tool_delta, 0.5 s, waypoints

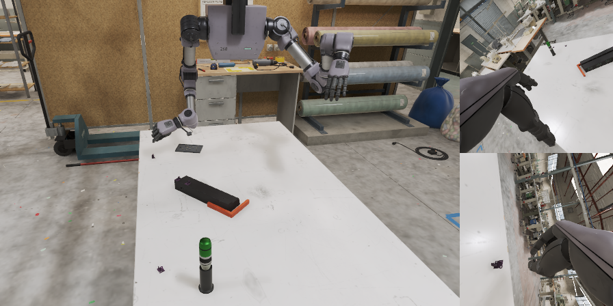R -386 718 1566, -68 71 19, -54 -30 -79, 3, tips 15 33 124, 22 60 125, 5 44 74, -11 40 66, -27 38 59. L 426 371 1301, 0 100 0, 37 0 93, 96, tips 15 12 123, 26 -105 124, 5 -106 125, -16 -106 122, -40 -102 103. Base. Camera 831, 1 45 89, 100 -2 0

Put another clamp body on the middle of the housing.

R540484544501500501501t500500500i500500500m500500499r500500500l500500499 L500500500 B500500500
